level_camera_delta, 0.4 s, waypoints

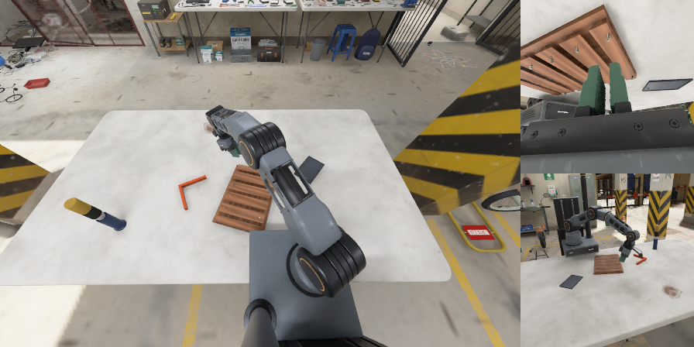R -111 624 525, 31 93 -21, 51 3 86, 10. Base. Camera 733, 0 83 55, 100 0 0

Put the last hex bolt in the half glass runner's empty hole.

R507500504500499500500 B495500491
